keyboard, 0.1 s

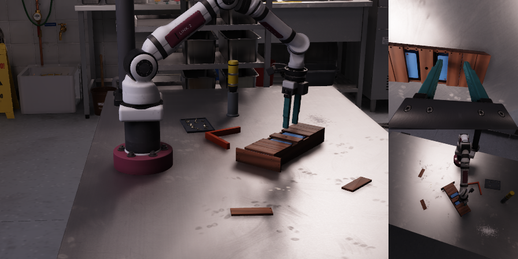R 295 548 1798, -5 100 4, 61 0 79, 46. Camera 621, 0 30 95, 100 1 0

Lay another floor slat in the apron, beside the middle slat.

> d6 r3 s20 q3 l1
